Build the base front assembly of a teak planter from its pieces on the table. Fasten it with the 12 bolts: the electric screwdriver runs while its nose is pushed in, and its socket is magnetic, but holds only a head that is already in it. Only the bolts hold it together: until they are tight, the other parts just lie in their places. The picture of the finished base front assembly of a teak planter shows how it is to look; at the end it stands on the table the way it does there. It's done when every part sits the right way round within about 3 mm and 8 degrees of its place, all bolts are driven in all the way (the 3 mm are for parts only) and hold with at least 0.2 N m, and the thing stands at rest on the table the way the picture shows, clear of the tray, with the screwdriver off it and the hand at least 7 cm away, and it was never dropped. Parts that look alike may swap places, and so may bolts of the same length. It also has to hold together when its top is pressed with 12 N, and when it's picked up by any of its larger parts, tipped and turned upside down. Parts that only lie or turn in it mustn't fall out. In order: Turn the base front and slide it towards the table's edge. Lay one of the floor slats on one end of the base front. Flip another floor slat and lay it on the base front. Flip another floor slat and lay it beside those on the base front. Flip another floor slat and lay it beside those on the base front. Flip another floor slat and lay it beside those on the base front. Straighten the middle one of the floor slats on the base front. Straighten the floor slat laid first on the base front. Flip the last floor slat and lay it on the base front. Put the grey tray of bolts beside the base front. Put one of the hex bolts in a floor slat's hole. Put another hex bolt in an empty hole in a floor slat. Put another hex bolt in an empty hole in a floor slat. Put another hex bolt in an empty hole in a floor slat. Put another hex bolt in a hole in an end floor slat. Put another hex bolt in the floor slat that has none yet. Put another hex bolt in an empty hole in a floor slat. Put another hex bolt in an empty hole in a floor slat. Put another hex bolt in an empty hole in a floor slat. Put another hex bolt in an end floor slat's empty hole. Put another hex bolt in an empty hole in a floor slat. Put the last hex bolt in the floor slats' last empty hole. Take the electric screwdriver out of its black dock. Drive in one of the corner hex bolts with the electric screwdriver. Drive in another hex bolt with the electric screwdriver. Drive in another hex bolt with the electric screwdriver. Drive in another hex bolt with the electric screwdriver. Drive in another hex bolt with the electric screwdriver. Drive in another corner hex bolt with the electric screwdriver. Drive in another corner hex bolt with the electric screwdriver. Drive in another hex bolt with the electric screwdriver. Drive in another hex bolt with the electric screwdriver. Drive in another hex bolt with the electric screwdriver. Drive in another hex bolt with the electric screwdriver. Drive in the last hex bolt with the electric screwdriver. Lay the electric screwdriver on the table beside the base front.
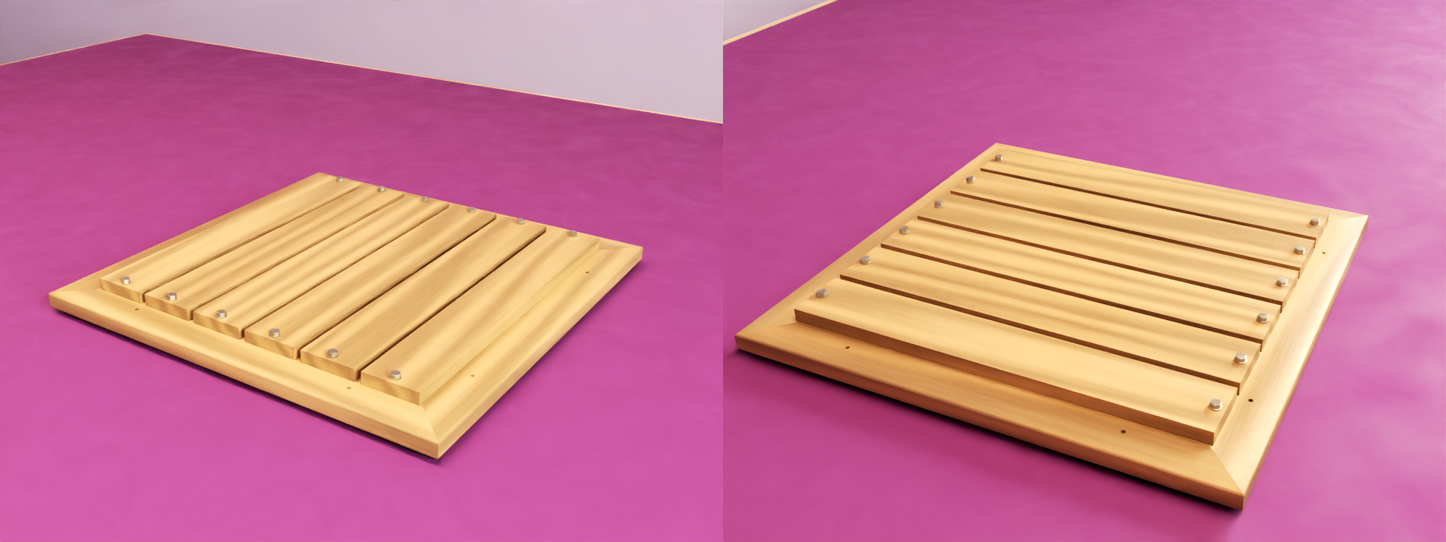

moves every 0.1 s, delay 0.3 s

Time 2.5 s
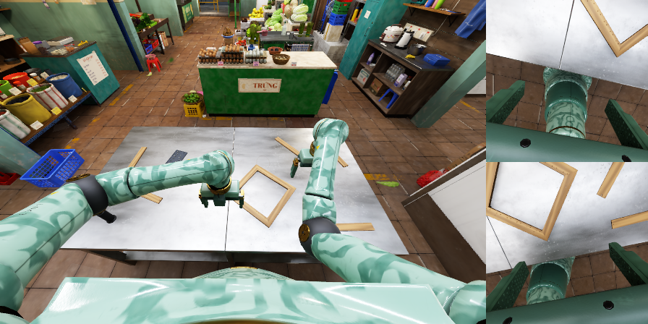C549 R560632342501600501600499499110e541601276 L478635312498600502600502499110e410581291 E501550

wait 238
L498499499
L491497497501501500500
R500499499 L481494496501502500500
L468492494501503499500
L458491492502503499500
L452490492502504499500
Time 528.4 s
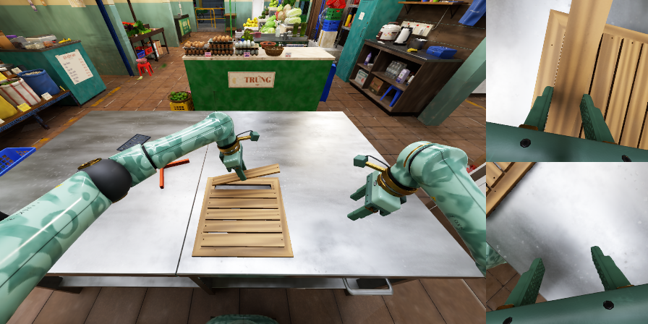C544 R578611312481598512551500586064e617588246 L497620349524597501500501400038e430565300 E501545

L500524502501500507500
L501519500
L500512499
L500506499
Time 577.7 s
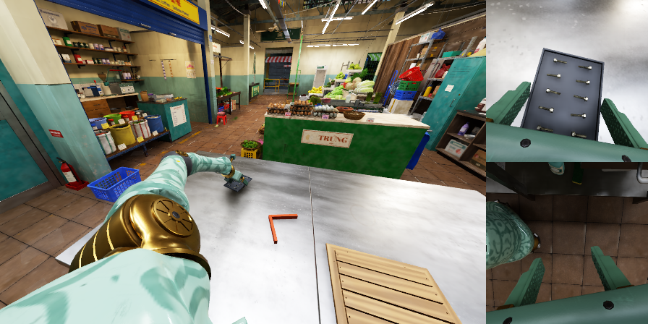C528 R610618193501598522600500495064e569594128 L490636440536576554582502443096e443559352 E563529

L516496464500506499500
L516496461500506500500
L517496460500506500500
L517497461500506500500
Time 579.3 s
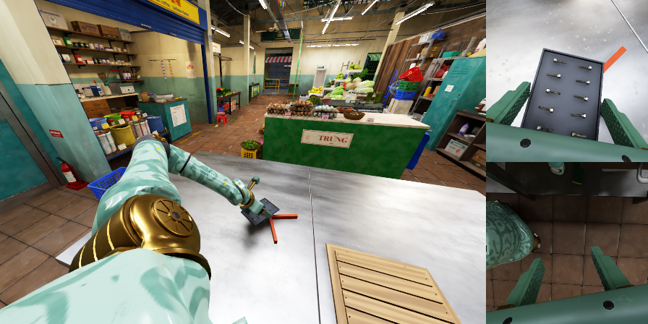C528 R610618193501598522600500495064e568594128 L519635380551576541560502420096e434549349 E563529

L516498461500505499500
L516498462500506500500
L515497466500506500500
L514498470499505499500
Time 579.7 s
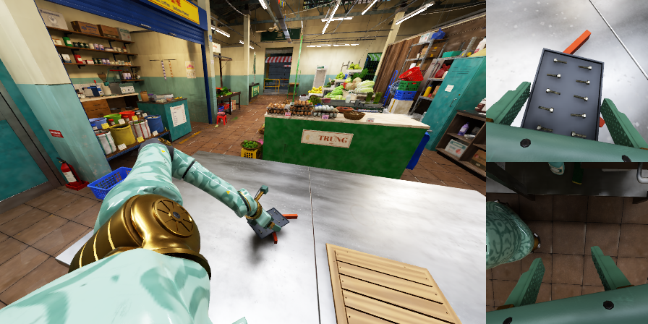C528 R610618193501598522600500495064e568594128 L526635365554576537554502416096e437553350 E563529

L510498476499504499500
L506497484e508504502
L502496492
hold
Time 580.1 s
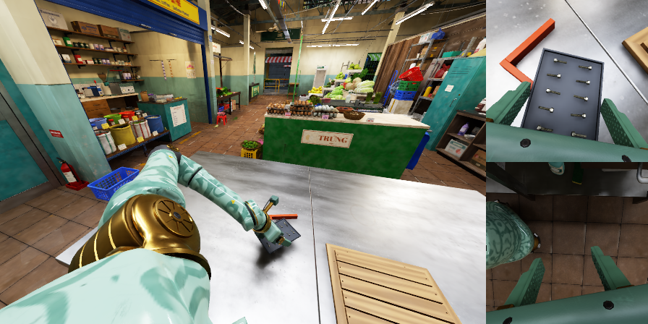C528 R610618193501598522600500495064e568594128 L533636351557576532547502412096e441558351 E563529

hold
hold
hold
hold
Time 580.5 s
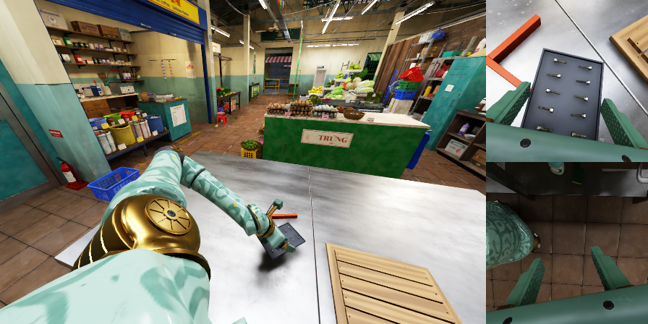C528 R609617193501598522600500495064e569594128 L533635348557576531546501411096e442558352 E563529

B501499501
B505494507
B510487517
L501497499501500500500 B516479526
L500497499 B522473534
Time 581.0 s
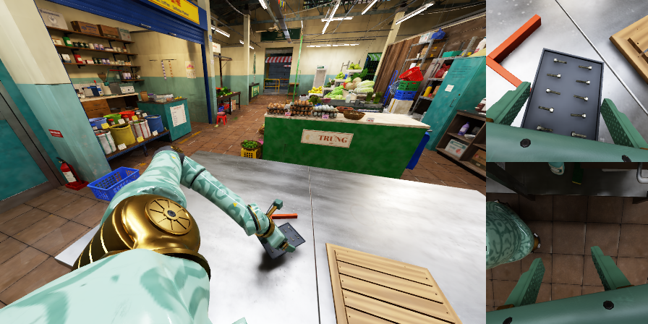C528 R609617193502598522600500495064e569594128 L534635348557576531546501411096e442558352 E563529

B526469540
B528467543
B529466544
B527467541
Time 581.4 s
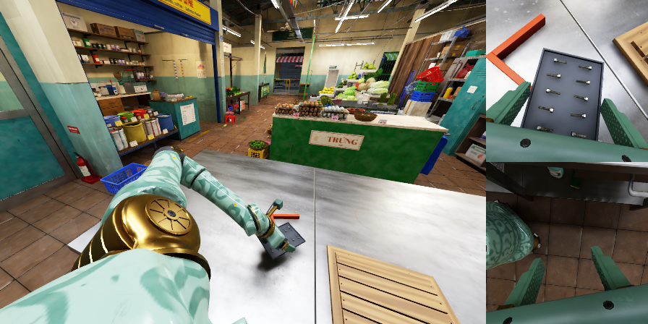C528 R609617193502598522600500495064e572594128 L534635348557576532546502411096e442558350 E563529

B524470537
L499497499 B520476530
B514483521
B507491512
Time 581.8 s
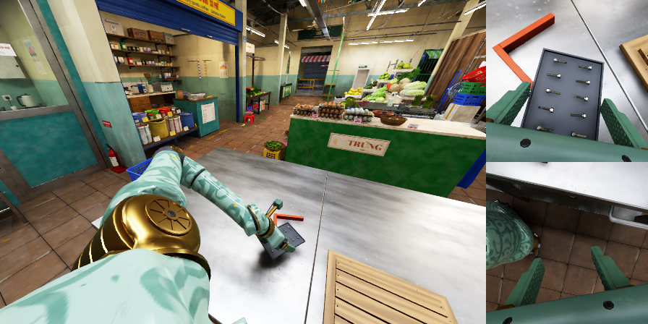C528 R609617193501598522600500495064e571594128 L533635348557576531546502411096e442558350 E563529

B504493509
B507485516
B513471531
B518459545
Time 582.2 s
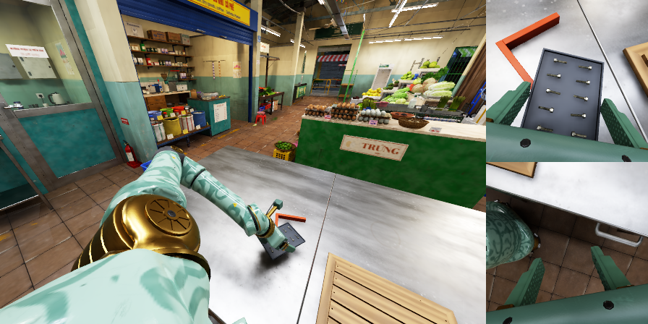C528 R609618193501598522600500495064e568594128 L533635348557576532546502411096e442558352 E563529

B522452554
B524450556
B523452553
B519459546
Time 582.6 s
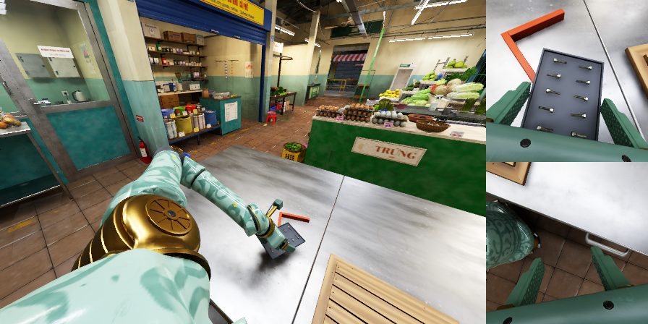C528 R609617193501598522600500495064e573594128 L533635348557576531546502411096e442558349 E563529

B514469534
B507484517
B503490511
B503483517
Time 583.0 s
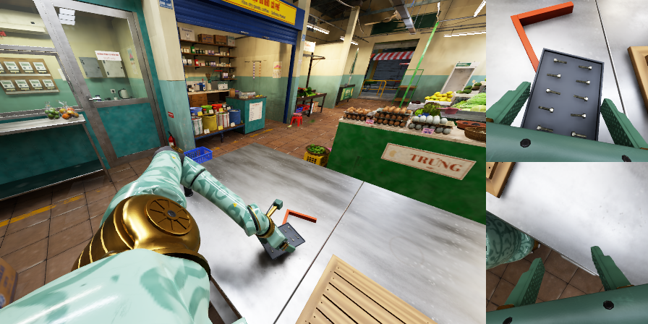C528 R609618193501597522600500495064e570594128 L533635349557576532546502411096e441558351 E563529

B505468530
B507456541
B509448549
B510446551
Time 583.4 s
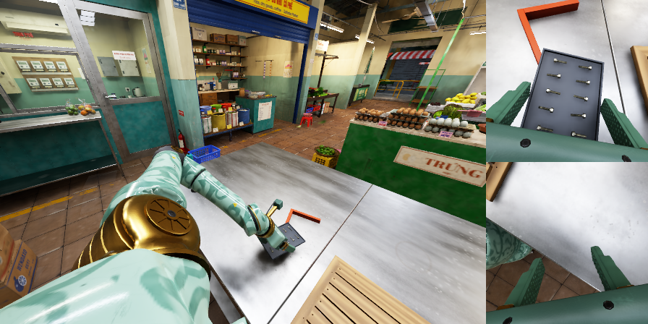C528 R610617192502598522600499495064e572594126 L534635348557576531546502411096e443558348 E563529

B509448550
B507457542
B505468530
B503483516
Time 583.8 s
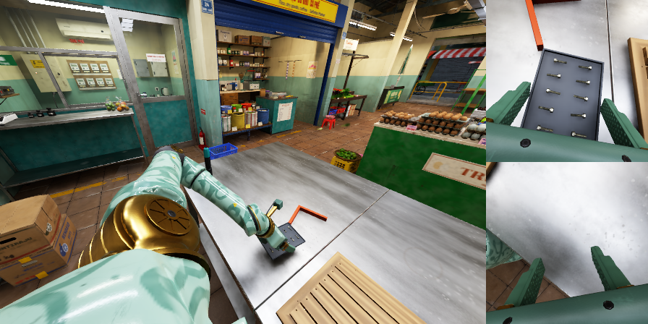C528 R609617193501598522600500495064e572594127 L534635348557576531546502411096e441558349 E563529

hold
hold
hold
hold
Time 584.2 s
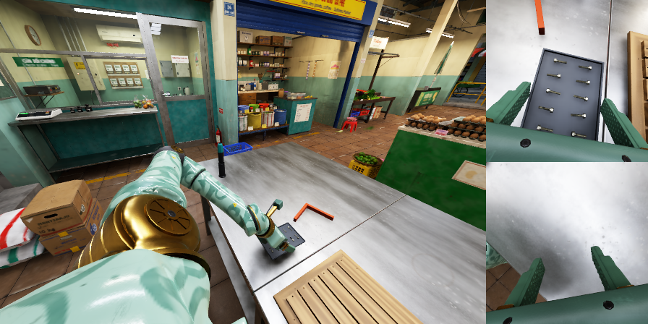C528 R609618193501597522600500495064e568594128 L533635349557576532546502411096e442558352 E563529

hold
hold
hold
hold
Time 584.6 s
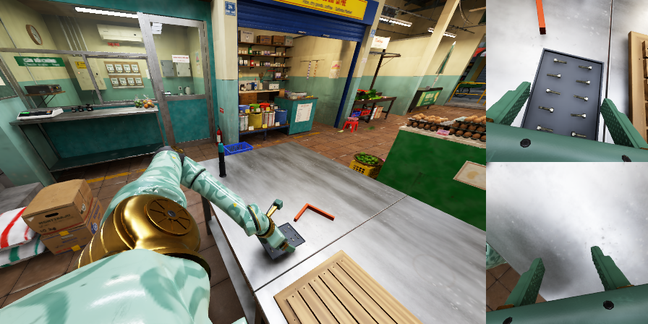C528 R609617193501598522600500495064e568594128 L533635348557576532546502411096e442558352 E563529

hold
hold
hold
E497501
E479509
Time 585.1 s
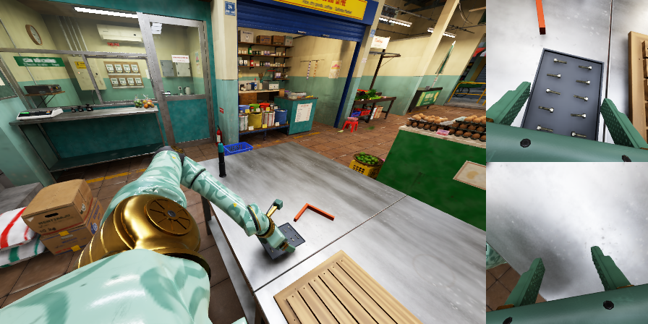C528 R609617193501598522600500495064e569594128 L534635348557576531546502411096e442558352 E563529

E449522
E414536
E389547
E381550
E393545
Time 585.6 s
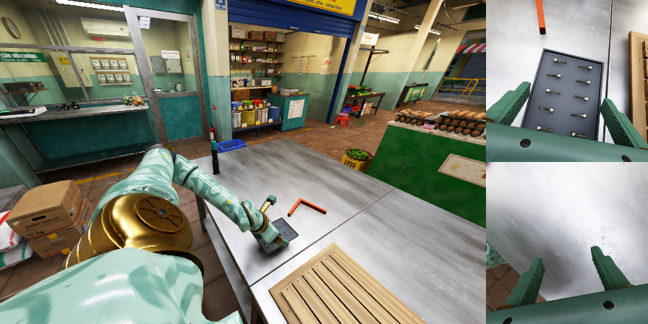C531 R612616206499598522600500506064e580592137 L519634352553576538556502417096e428557345 E556532

E423533
hold
hold
hold
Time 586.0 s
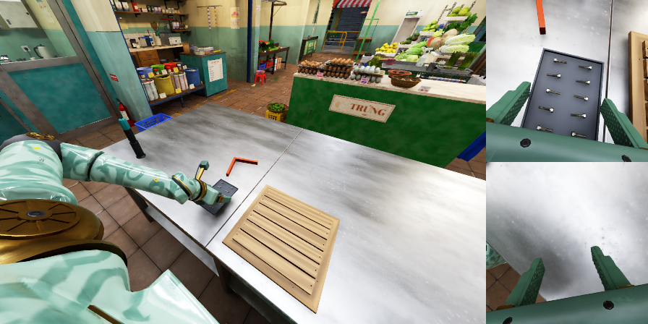C542 R608611264489598519586500552064e611588187 L458629349529576558588502453096e381552301 E529543

hold
hold
hold
hold
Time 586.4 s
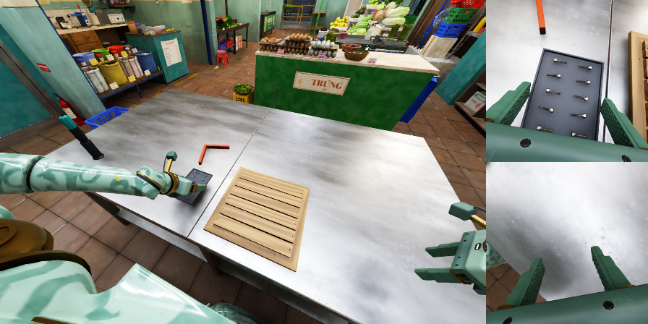C545 R604610275487598518580500560064e615587199 L446628345523576561592502462096e374551289 E523546

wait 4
L500498498
L500502498
L500507498
L500512498
L500515497
L500514498
L500509499
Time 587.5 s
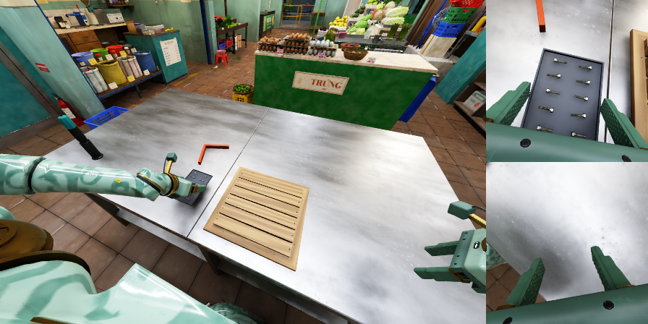C545 R604610275487598518580500560064e615587199 L446631345523576561592502462096e375553290 E523546

L499503499
L500499498
hold
L500497499
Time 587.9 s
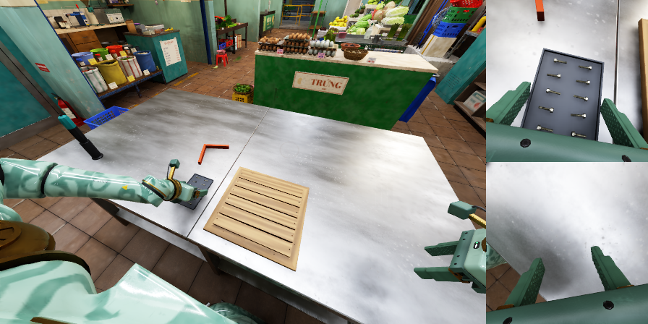C545 R604610275487598518580500560064e615587199 L446637345523576561593502462096e376556291 E523546

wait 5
L500498499
L500499499
L500500499
hold
